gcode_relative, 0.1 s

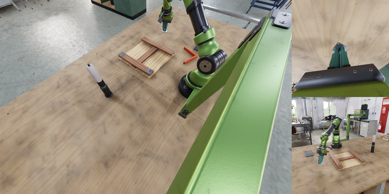R 439 -351 75, 7 -26 -96, 96 26 0, 7. Camera 19 449 527, 29 -37 -88, -79 -61 0

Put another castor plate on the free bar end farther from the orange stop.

G91 G1 X9.6 Y13.9 Z0.7 A-0.1 B0.2 C2.4 S0.0
